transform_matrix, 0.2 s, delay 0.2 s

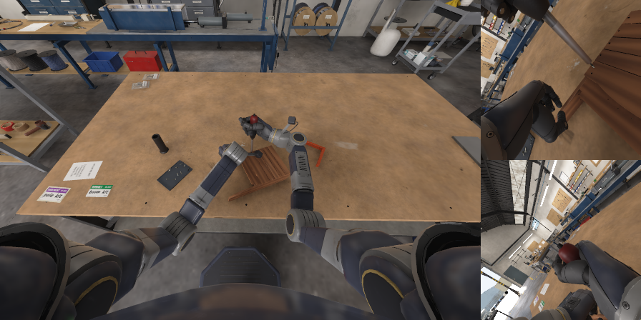R 578 10 253, -23 97 3, 97 23 6, 0, tips 35 65 102, 20 38 68, 6 37 68, -9 32 64, -21 30 62. L 550 53 52, -2 17 -98, -99 -13 0, 1, tips 17 -35 106, 18 -59 108, 6 -44 74, -10 -40 66, -21 -39 60. Base. Head 0 55. Camera 107 -1 698, 57 0 -82, 0 -100 0
right matrix: -0.049 0.972 -0.230 0.578 -0.046 0.228 0.973 0.010 0.998 0.058 0.034 0.253; gripper: 0.000; thumb: 0.035 0.065 0.102; index: 0.020 0.038 0.068; middle: 0.006 0.037 0.068; ring: -0.009 0.032 0.064; little: -0.021 0.030 0.062
left matrix: 0.128 -0.992 -0.020 0.550 -0.976 -0.129 0.175 0.053 -0.176 -0.003 -0.984 0.052; gripper: 0.001; thumb: 0.017 -0.035 0.106; index: 0.018 -0.059 0.108; middle: 0.006 -0.044 0.074; ring: -0.010 -0.040 0.066; little: -0.021 -0.039 0.060
base: 0.000 0.000 0.000
head: -0.001 0.958

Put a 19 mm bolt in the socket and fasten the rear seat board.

right matrix: -0.049 0.972 -0.230 0.576 -0.040 0.228 0.973 0.021 0.998 0.057 0.027 0.248; thumb: 0.033 0.072 0.098; index: 0.021 0.046 0.055; middle: 0.006 0.043 0.056; ring: -0.011 0.041 0.053; little: -0.022 0.039 0.049
left matrix: 0.128 -0.992 -0.020 0.550 -0.976 -0.130 0.175 0.053 -0.176 -0.003 -0.984 0.052; thumb: 0.017 -0.036 0.106; index: 0.018 -0.058 0.108
